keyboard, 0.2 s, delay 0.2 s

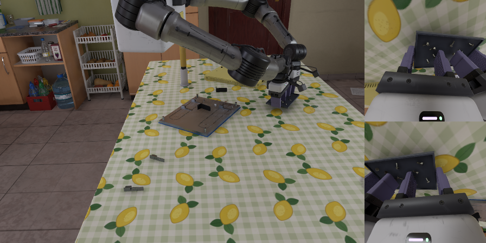R 382 531 1149, 11 99 13, -60 17 -78, 47. L 447 527 1232, -10 99 -13, -60 -17 -78, 46. Base. Camera 571, -3 47 88, 100 6 0

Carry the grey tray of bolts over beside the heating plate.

R> x5 L> x4 B 0 0 0.1
